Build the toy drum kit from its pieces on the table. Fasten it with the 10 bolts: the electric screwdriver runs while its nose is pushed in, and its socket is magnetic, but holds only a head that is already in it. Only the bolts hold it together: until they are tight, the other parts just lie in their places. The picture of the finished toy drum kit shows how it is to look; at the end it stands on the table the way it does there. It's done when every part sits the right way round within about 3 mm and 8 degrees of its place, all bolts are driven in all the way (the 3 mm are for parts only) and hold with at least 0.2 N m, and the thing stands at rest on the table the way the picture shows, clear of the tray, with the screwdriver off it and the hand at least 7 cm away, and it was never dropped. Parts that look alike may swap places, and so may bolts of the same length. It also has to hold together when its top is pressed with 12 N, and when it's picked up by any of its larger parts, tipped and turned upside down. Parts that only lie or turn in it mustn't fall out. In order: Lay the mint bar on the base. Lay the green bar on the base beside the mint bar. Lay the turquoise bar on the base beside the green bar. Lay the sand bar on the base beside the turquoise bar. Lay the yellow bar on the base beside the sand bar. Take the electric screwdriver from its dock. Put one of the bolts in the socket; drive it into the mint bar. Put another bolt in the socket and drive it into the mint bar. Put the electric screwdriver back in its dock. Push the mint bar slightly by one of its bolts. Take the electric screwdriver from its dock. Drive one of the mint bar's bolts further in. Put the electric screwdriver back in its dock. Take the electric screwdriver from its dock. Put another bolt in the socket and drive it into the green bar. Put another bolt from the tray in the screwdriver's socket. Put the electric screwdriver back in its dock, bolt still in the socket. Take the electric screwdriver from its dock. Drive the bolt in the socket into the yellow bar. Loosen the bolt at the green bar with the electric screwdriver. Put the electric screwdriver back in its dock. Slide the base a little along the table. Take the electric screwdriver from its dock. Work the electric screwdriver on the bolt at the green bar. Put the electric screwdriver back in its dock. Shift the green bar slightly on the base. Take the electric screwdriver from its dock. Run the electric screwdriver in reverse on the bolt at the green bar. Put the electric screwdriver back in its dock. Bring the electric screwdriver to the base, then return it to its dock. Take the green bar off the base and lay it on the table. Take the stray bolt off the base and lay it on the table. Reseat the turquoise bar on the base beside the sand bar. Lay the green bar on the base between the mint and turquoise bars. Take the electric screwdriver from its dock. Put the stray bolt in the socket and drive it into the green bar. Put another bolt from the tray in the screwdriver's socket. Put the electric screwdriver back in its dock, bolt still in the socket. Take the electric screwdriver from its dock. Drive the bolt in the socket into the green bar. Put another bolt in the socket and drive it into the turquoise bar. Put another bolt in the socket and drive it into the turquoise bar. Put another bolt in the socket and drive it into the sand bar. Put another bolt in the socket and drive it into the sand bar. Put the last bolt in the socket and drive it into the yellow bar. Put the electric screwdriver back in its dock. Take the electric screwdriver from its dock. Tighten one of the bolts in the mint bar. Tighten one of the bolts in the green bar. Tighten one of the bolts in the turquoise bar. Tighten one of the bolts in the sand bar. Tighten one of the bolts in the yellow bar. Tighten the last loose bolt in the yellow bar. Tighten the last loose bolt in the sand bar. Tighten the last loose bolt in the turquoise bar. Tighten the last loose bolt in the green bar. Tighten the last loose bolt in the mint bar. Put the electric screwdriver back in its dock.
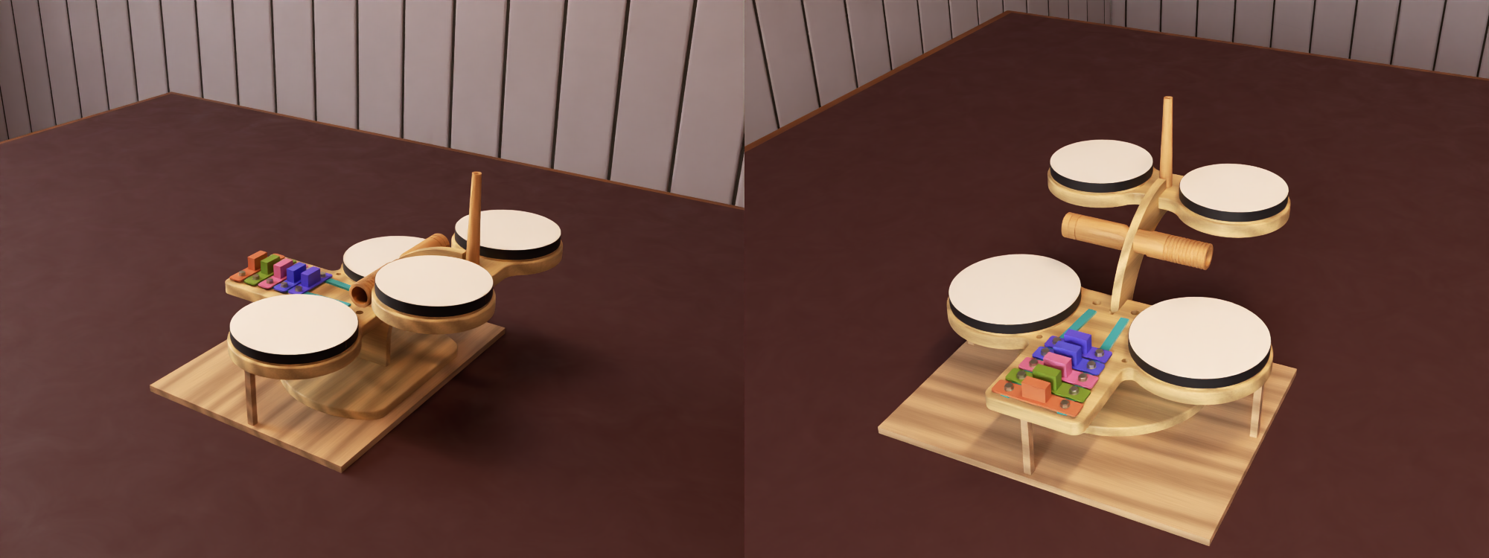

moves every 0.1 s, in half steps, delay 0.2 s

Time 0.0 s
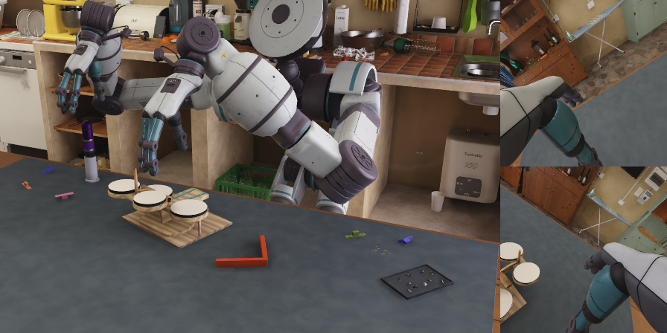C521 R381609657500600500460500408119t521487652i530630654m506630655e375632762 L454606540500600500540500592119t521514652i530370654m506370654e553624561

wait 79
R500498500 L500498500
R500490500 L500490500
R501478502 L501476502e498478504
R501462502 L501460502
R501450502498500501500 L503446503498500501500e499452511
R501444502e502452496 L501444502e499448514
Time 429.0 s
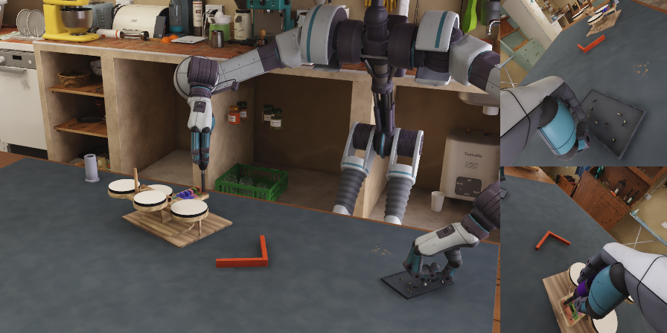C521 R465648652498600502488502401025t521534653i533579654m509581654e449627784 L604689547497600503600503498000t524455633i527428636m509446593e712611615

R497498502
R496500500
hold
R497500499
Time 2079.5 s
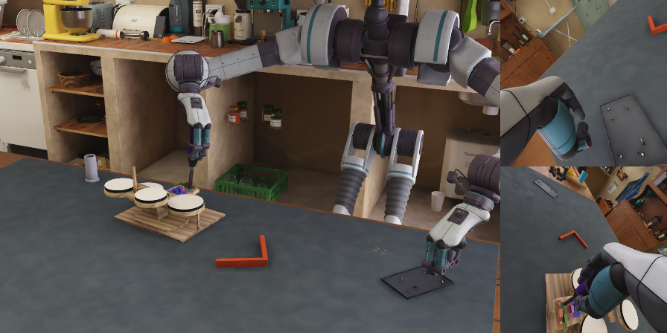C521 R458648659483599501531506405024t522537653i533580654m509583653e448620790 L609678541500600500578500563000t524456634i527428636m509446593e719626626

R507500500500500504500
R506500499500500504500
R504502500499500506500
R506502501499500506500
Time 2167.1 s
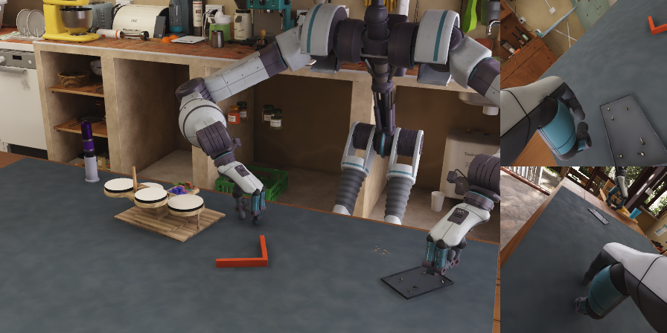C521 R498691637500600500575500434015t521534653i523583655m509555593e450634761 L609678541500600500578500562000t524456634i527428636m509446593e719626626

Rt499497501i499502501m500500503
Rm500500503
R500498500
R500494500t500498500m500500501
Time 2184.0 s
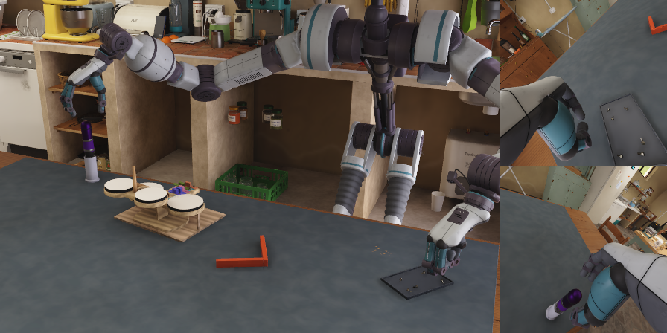C521 R363634717501600500406501467067t522514653i534601655m509602654e456631802 L609678541500600500578500562000t524456634i527428636m509446593e719626626

R491560501m500498500
R496564500500500500500t500499500i501500500m500499500
R501568502t500498500i500501500
R504572502
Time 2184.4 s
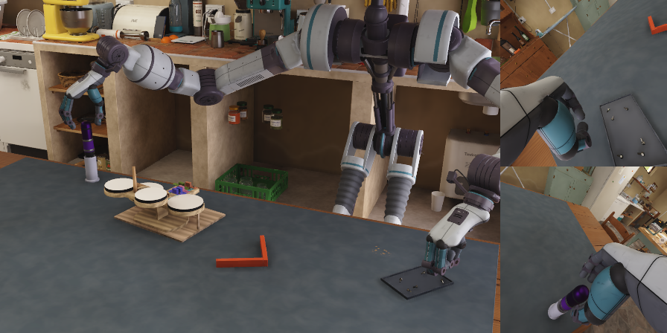C521 R361646717503600500406502467061t522518653i534599655m509600654e459636801 L609678541500600500578500562000t524456634i527428636m509446593e719626626

R505568504
R506556501
R504544500
R502534499
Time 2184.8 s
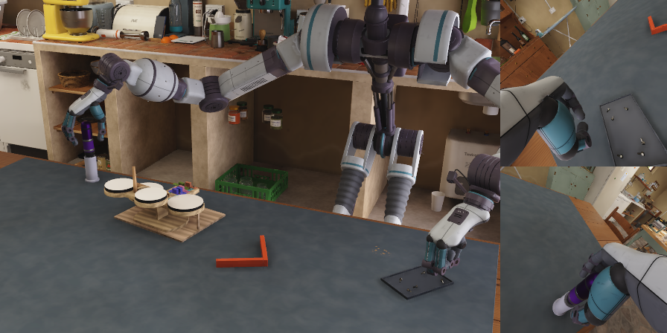C521 R362660717503600500406502466063t522516653i534600655m509600654e463642802 L609678541500600500578500562000t524456634i527428636m509446593e719626626

R502524499
R502514499
R500508500
R500506500
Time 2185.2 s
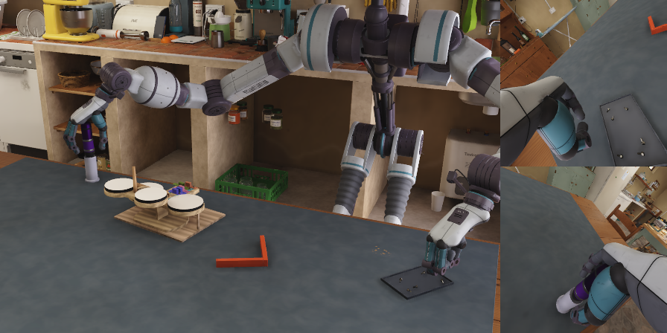C521 R363665717503600500406502466063t522516653i534600655m509600654e465645802 L609678541500600500578500563000t524456634i527428636m509446593e719626626

hold
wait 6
R500502500t500504500i500496500m500496500
R500500500t500505500i500495500m500495500
Rt500508500i500492500m500495500
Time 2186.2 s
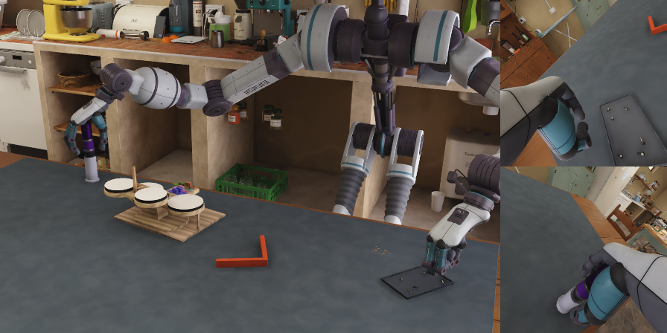C521 R363665717502600500406502466060t522518653i534598655m509598654e465645802 L609678541500600500578500562000t524456634i527428636m509446593e719626626

Rt500504500i500495500m500495500
Rt500504500i500495500m500495500
Rt500503500i500497500m500495500
Rt500501500i500499500m500499500
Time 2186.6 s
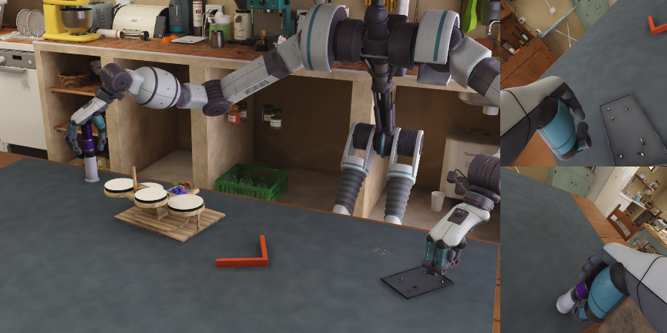C521 R363665717502600500406502466048t522523653i533591655m509592654e465645802 L609678541500600500578500562000t524456634i527428636m509446593e719626626

Rt500507499i500496499m500497499
Rt500514498i500493499m500494499
Rt501515497i499492499m500493498
Rt501518496i499490499m500490498
Rt501515496i499493499m500493498
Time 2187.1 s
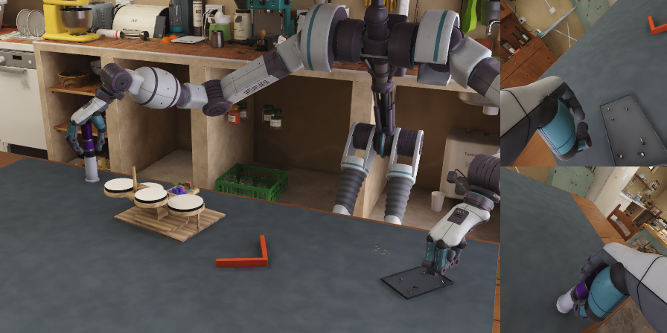C521 R363665717503600500406502467032t522533652i533585654m509586654e465645802 L609678541500600500578500562000t524456634i527428636m509446593e719626626

Rt502523493i499489497m500491497
Rt502521493i499490497m500493497
Rt502525492i499487496m499489497
Rt502524493i499487497
Rt502523493m500490497
Rt502522494i498489498m500492498
Rt502519495i498491498m500493498
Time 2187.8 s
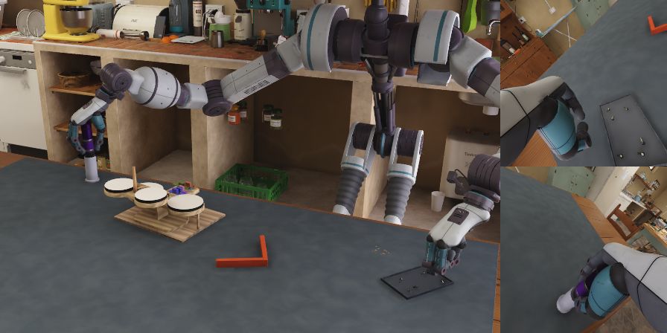C521 R363665717503600500406502467026t522535652i534581654m509581653e465645802 L609678541500600500578500563000t524456634i527428636m509446593e719626626

Rt501516496i499492498m500494498
R500502500t501513497i499493498m500495499
Rt501511497i499494498m500497499
Rt501510498i499495499
Rt501509498i499496499m500498499
Rt502518496i499491498m500493498
Rt503526492i498487496m499489496
Rt503527491i498486496
Rt503529491i498484496m499487496
hold
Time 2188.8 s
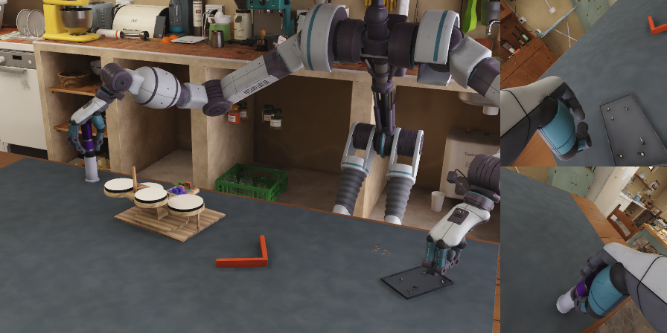C521 R363665717502600500406502466025t522535653i533581655m508580654e465645802 L609678541500600500578500563000t524456634i527428636m509446593e719626626

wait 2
Rt502526491i498485495
Rt502525492i498486496m500489496
Rt502524492i498487496
hold
Rt502524493m500490496
hold
R500502500
R500498500
R500494500
R500486500
R499478498
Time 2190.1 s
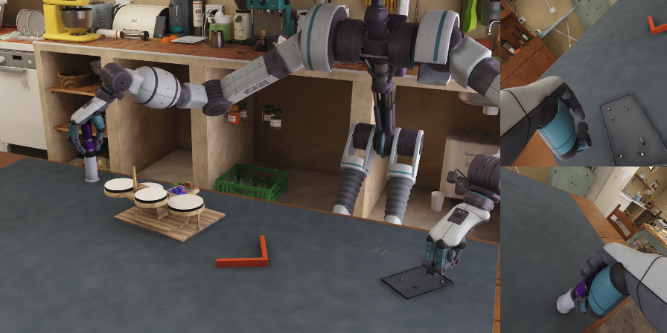C521 R363665717503600500406502467025t522535653i533581655m509580654e465645802 L609678541500600500578500563000t524456634i527428636m509446593e719626626

R500466496
R500458496
R499448498
R500442500
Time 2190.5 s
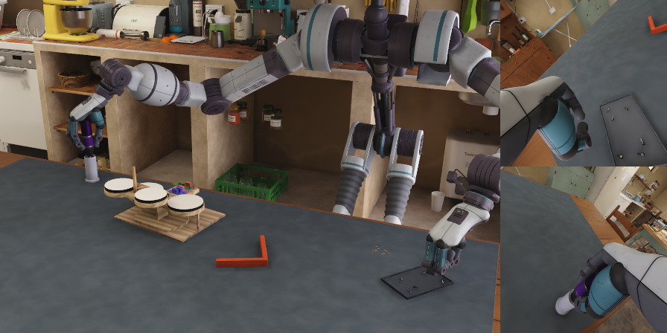C521 R363658717503600500406502467025t522535653i533581655m509580654e463643802 L609678541500600500578500563000t524456634i527428636m509446593e719626626

R499438503
R502436503
R507434500500498500500t502524493
R516440492500496500500
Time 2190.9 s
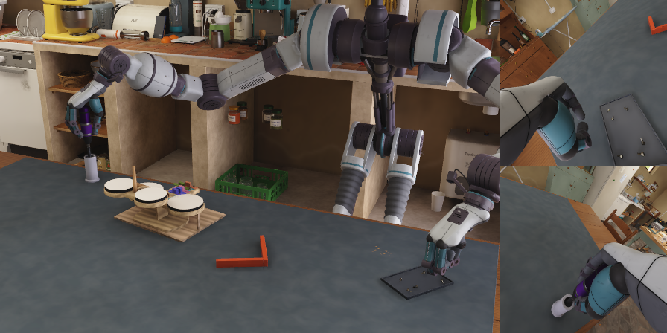C521 R363647717502600500406502466025t522535653i533581655m509580654e460637802 L609678541500600500578500562000t524456634i527428636m509446593e719626626

R537454480502492499500
R559468466502488499500
R573482455500486500500
R580488448500484500500
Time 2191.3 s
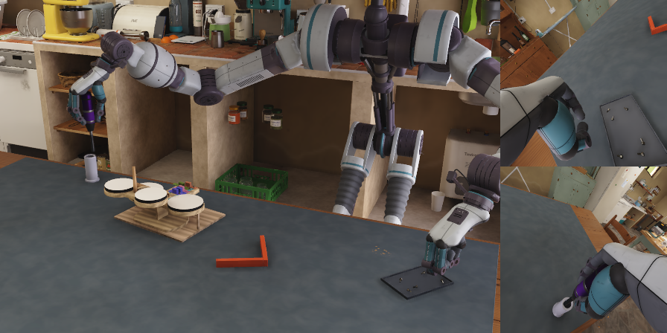C521 R370638713502600501408502461025t522535653i533581655m509580654e458634802 L609678541500600500578500563000t524456634i527428636m509446593e719626626

R586494442501482497500e503506498
R588494441501480497500
R587496443499480498500
R587500446499482498500
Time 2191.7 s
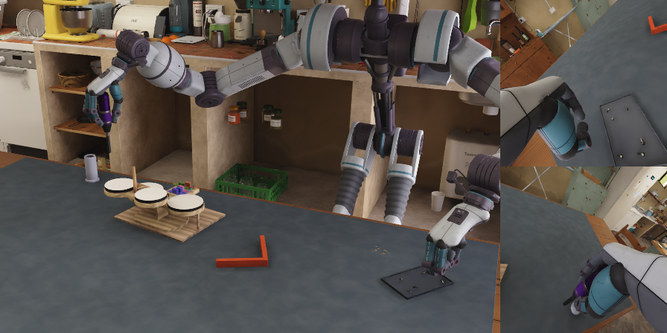C521 R387636701502600501413502450025t522535653i533581655m509580654e459636801 L609678540500600500578500563000t524456634i527428636m509446593e719626626

R590500449500482500500
R597500447500480500500
R599502448501480497500
R598502446501480497500
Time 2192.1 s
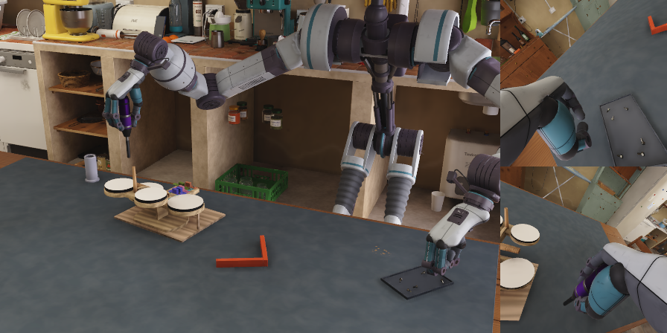C521 R406637690501600502421502439025t522535653i533581655m509580654e460638800 L609678541500600500578500562000t524456634i527428636m509446593e719626626

R591502446499482498500
R588502445499482498500
R588502445499480498500
R590502444499480498500
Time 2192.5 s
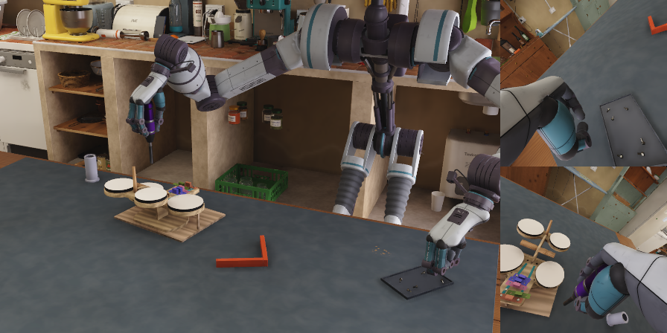C521 R426638679501600502430503429025t522535653i533581655m509580654e459639795 L609678541500600500578500563000t524456634i527428636m509446593e719626626

R589502450499482498500t503523493
R583502455500484500500
R568504465500486500500
R551504473499488498500
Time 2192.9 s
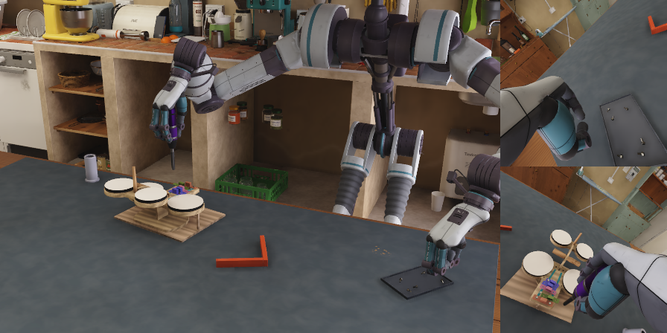C521 R444638669501600503440503420025t522535653i533581655m509580654e457639789 L609678540500600500578500563000t524456634i527428636m509446593e719626626

R532502483
R518502491499496498500t502524493
hold
hold
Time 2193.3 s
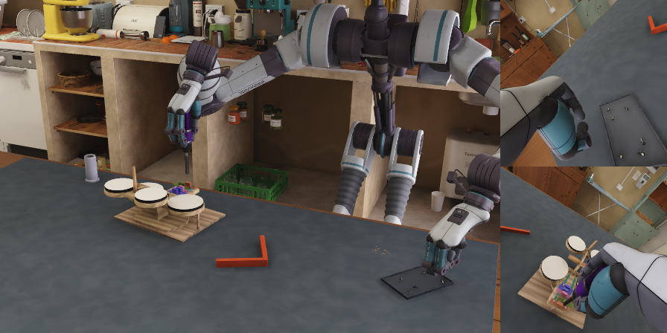C521 R451639665501600503444503417025t522535653i533581655m509580654e457641785 L609678540500600500578500562000t524456634i527428636m509446593e719626626

hold
Rt502523493
hold
hold
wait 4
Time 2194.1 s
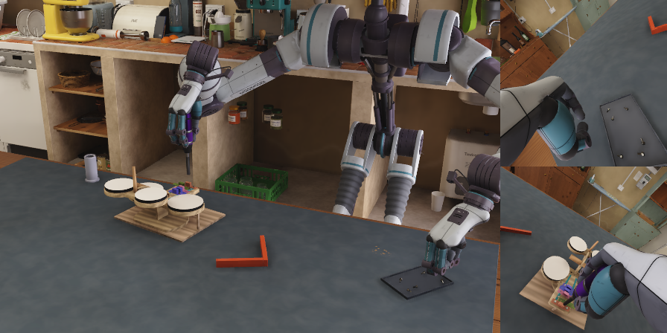C521 R452640665501600503445503417025t522535653i533581655m509580654e457641785 L609678541500600500578500563000t524456634i527428636m509446593e719626626

hold
hold
hold
hold
hold
hold
Rt501523493
hold
hold
Rt502523493
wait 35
Rm500489496
hold
hold
hold
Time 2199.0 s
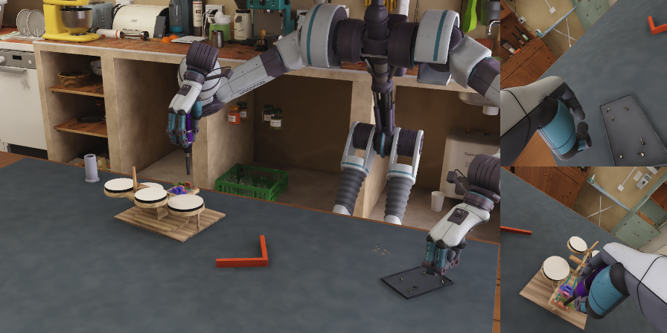C521 R452640665501600503445503417025t522535653i533581655m509580654e457641785 L609678541500600500578500562000t524456634i527428636m509446593e719626626

R500500500
R501504497t503523493
R501510497
R501516497
R501518497m499490496
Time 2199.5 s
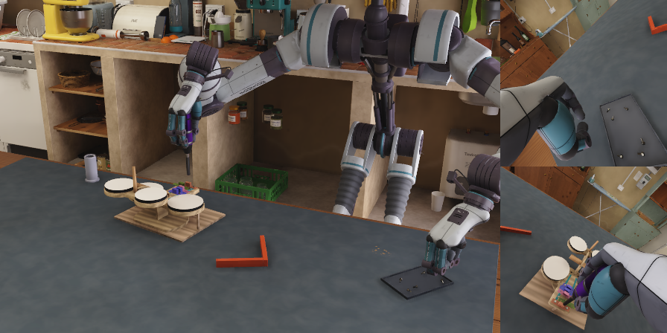C521 R452641664501600503445503417025t522535653i533581655m509580654e457642785 L609678541500600500578500563000t524456634i527428636m509446593e719626626

R499514498
R500506500
Rt502523493
hold
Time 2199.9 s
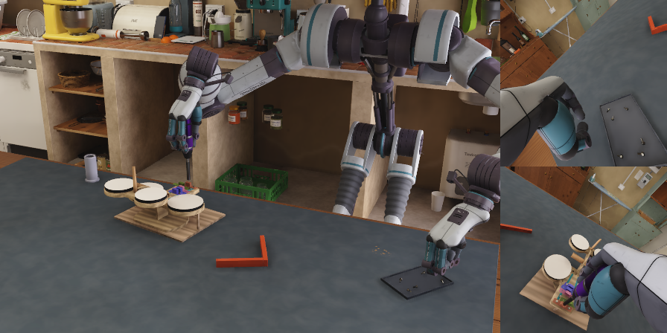C521 R452644664501600503445503417025t522535653i533581655m508580654e458643786 L609678541500600500578500562000t524456634i527428636m509446593e719626626

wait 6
Rt501523493
hold
hold
Rm500489496
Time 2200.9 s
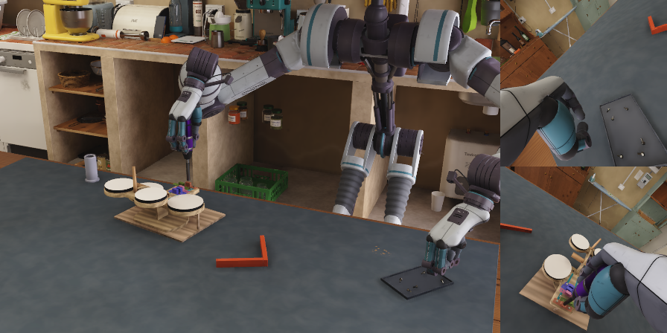C521 R452644664501600503445503417025t522535653i533581655m508580654e458643786 L609678541500600500578500562000t524456634i527428636m509446593e719626626

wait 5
R500498500
R500500500t502522493
hold
R500500500
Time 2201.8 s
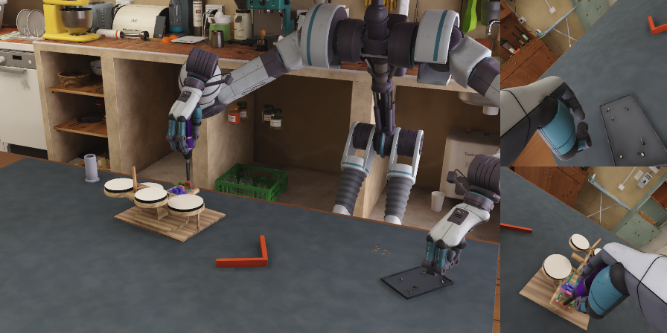C521 R452645664501600503445503417025t522535653i533581655m509580654e458643786 L609678541500600500578500562000t524456634i527428636m509446593e719626626

Rt502523493
R500500500
Rm500489495
R500500500
R500500500
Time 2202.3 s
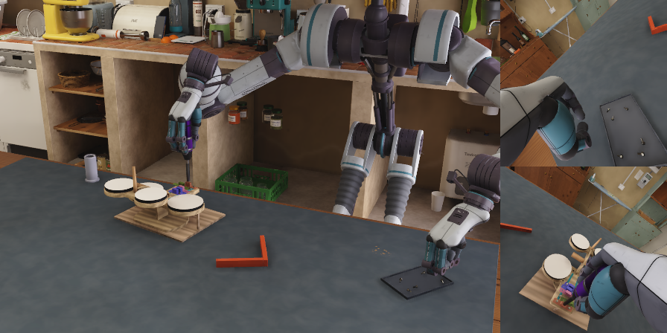C521 R451645664501600503445503417025t522535653i533581655m509580654e458643786 L609678541500600500578500562000t524456634i527428636m509446593e719626626

R501500502
R501500502t502524493i498487496
hold
hold
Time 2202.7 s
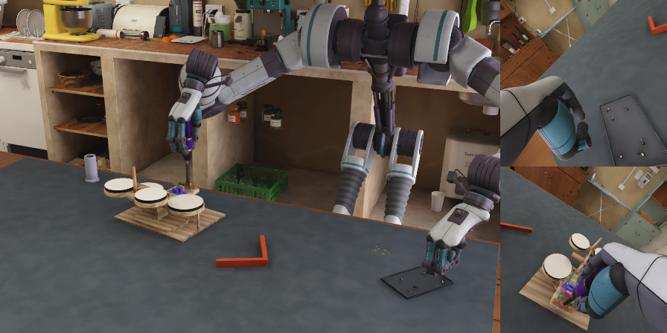C521 R451645664501600503445503417025t522535653i533581655m509580654e459643786 L609678541500600500578500562000t524456634i527428636m509446593e719626626

hold
hold
R500498500
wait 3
R500500500
hold
hold
R500500500
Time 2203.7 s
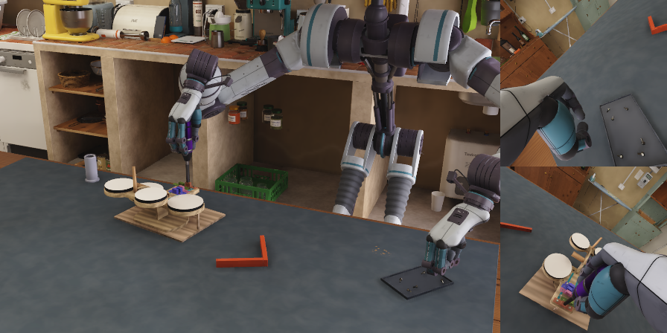C521 R451646664501600503445503417025t522535653i533581655m509580654e459643786 L609678541500600500578500562000t524456634i527428636m509446593e719626626

hold
hold
hold
hold
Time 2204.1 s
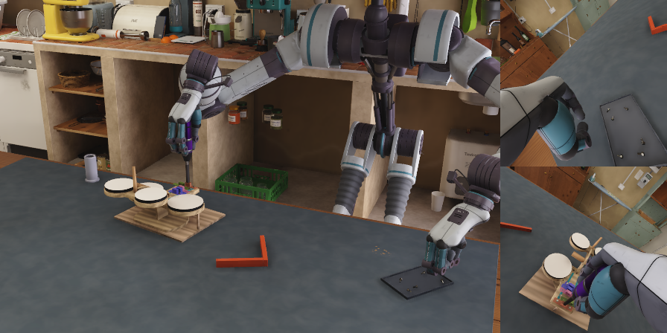C521 R451646664501600503445503417025t522535653i533581655m509580654e459644786 L609678541500600500578500563000t524456634i527428636m509446593e719626626

hold
hold
Re487476513
hold
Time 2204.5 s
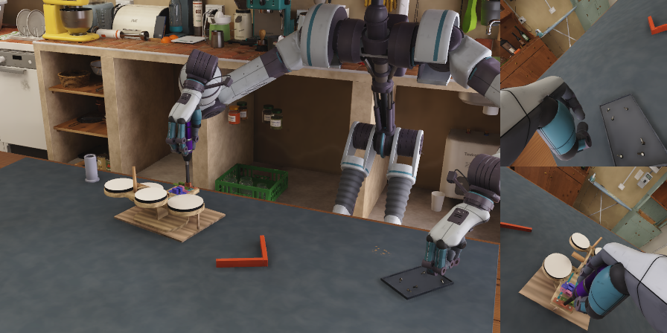C521 R451646664501600503445503417025t522535653i533581655m509580654e459644786 L609678541500600500578500562000t524456634i527428636m509446593e719626626

R501500502
hold
hold
hold
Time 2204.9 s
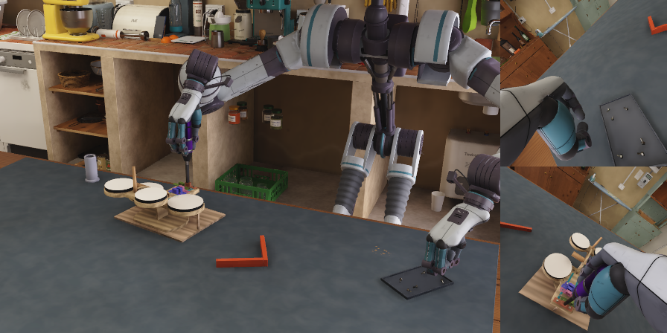C521 R452646664501600503445503417025t522535653i533581655m509580653e457641788 L609678541500600500578500562000t524456634i527428636m509446593e719626626

hold
hold
hold
hold
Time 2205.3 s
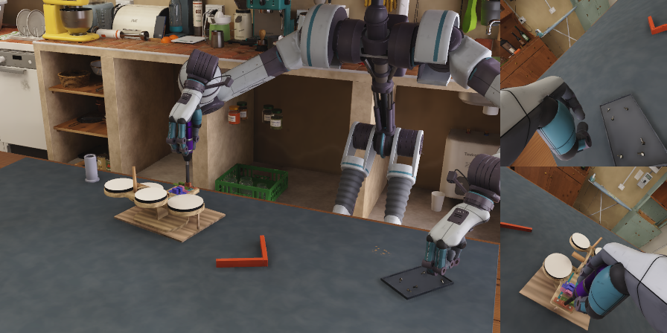C521 R452646664501600502445503417025t522535653i533581655m509580653e457641788 L609678541500600500578500563000t524456634i527428636m509446593e719626626

hold
hold
hold
hold
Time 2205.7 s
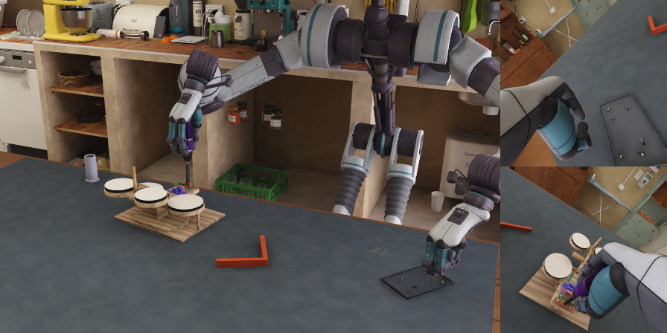C521 R452646664501600503445503417025t522535653i533581655m509580653e457641788 L609678541500600500578500563000t524456634i527428636m509446593e719626626

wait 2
R500498500
R500494500
R498488501500502500500
R497482499t503525493
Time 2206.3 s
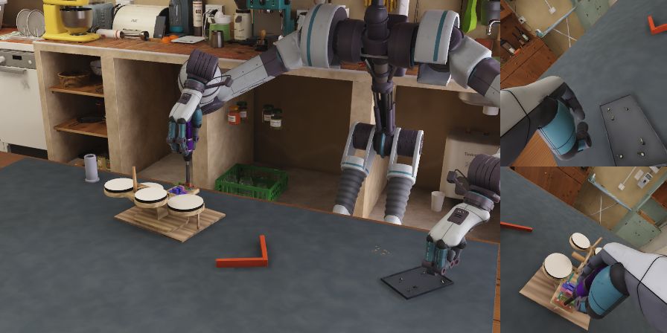C521 R452646664501600503445503417025t522535653i533581655m509580653e457640788 L609678541500600500578500562000t524456634i527428636m509446593e719626626

R494482494501510494500
R487486487502522487500t503525492
R480494479503532482500t502524492
R478498476502536480500
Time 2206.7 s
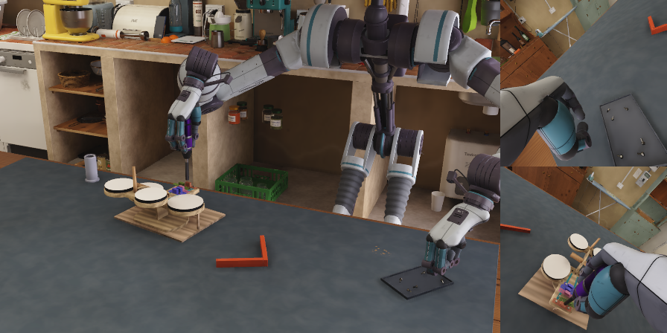C521 R451643664504600503440505420025t522535653i533581655m509580653e456640784 L609678541500600500578500563000t524456634i527428636m509446593e719626626

R480500479502542480500t502524493e497508450
R483498484504546483500e485482465
R491496489506546491500e473454479
R497496495508544497500e468442487
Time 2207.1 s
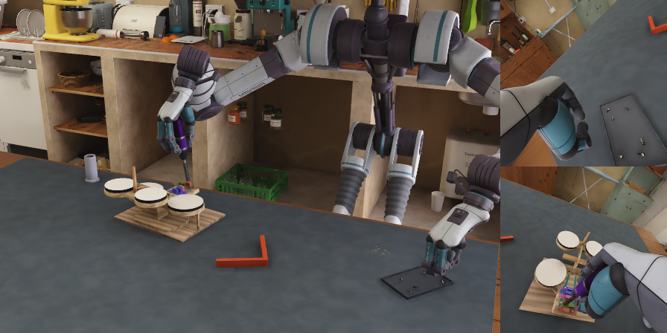C521 R447643659520598501422516440025t522535653i533581655m509580653e455641774 L609678540500600500578500562000t524456634i527428636m509446593e719626626

R500498500507536500500e475454490
R501498502506524501500e485472491
R501496502503512501500
hold
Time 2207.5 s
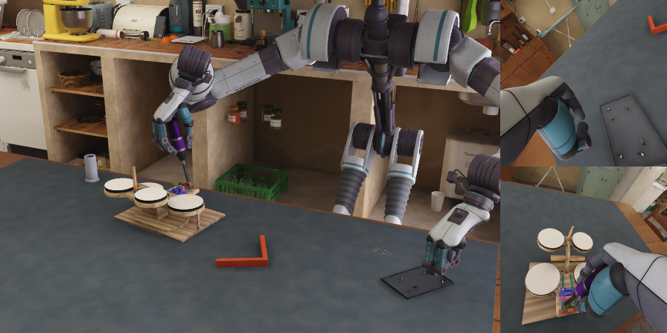C521 R446643658522597500409521465025t522535653i533581655m509580653e450632772 L609678541500600500578500563000t524456634i527428636m509446593e719626626

hold
Rm499490496
hold
hold
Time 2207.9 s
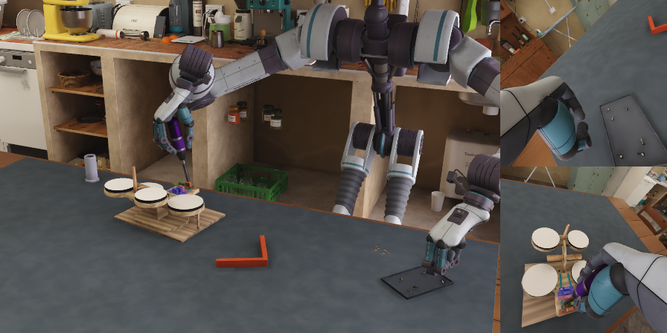C521 R446643658522598500408521468025t522535653i533581655m509580653e450632772 L609678541500600500578500562000t524456634i527428636m509446593e719626626

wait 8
Rt501524493
hold
hold
hold
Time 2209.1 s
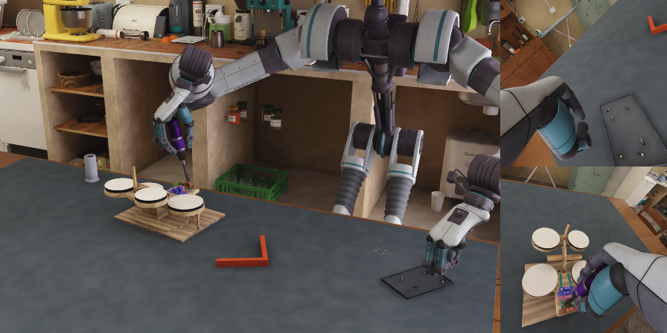C521 R447643658522598500408521468025t522535653i533581655m508580653e450632772 L609678541500600500578500562000t524456634i527428636m509446593e719626626

hold
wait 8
R500500500e495492503
R502506499e493486507
R504510500e494482509
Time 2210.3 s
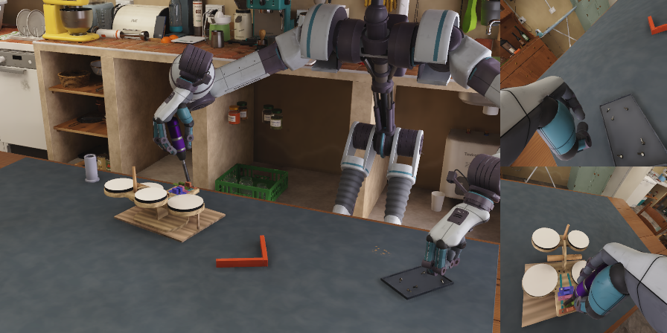C521 R447643658522598500408521468025t522535653i533581655m508580653e449631772 L609678540500600500578500562000t524456634i527428636m509446593e719626626

R507514500e495482510
R504512500
R503510501
R500504500
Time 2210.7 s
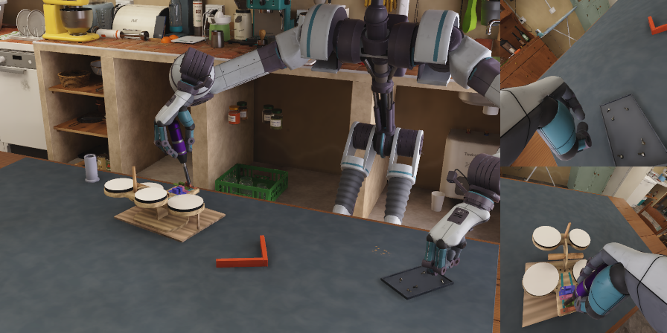C521 R447646658522598500408521468025t522535653i533581655m508580653e448628774 L609678541500600500578500562000t524456634i527428636m509446593e719626626

hold
hold
hold
hold
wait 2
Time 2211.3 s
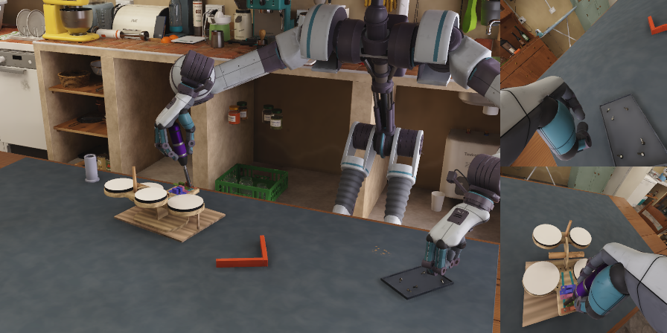C521 R447647658522598500408521468025t522535653i533581655m508580653e449629774 L609678541500600500578500563000t524456634i527428636m509446593e719626626

hold
hold
hold
Rt503524493
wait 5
Ri498486496
Rt502524493
hold
hold
R498498501t502523493
